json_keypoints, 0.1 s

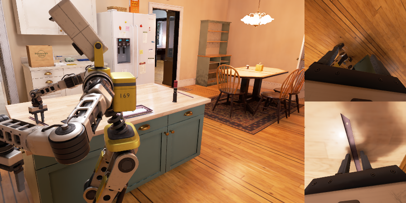R 463 -558 13, 0 0 -100, 77 64 0, 30. L 361 324 141, 1 0 -100, 82 -58 1, 97. Base. Camera 67 1015 620, -26 -92 -30, -96 27 2
{"right": {"points": [463.1, -557.9, 133.1, 443.6, -574.3, 13.2, 482.2, -542.6, 13.0]}, "left": {"points": [360.3, 323.9, 260.6, 409.2, 289.7, 141.1, 313.7, 357.6, 140.0]}, "base": [0.0, 0.0, 0.000]}

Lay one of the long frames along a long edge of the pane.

{"right": {"points": [463.1, -558.0, 133.3, 455.1, -564.8, 13.3, 470.7, -552.2, 13.3]}, "left": {"points": [360.5, 323.6, 260.6, 409.5, 289.5, 141.1, 314.0, 357.3, 140.0]}}
